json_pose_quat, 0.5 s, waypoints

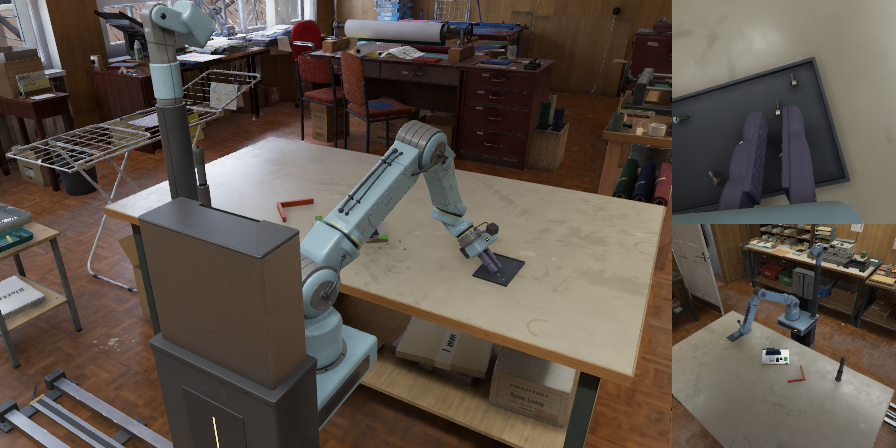R 581 -246 787, -12 -76 -64, -99 15 0, 13. Base. Camera -696 -570 1543, 75 49 -44, 54 -84 -2
{"arm": {"position": [0.581, -0.246, 0.787], "rotation": [0.321, 0.590, -0.688, 0.275], "gripper": 0.013}, "base": [0.000, 0.000, 0.000]}

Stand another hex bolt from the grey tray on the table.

{"arm": {"position": [0.579, -0.254, 0.777], "rotation": [0.323, 0.585, -0.692, 0.273]}}
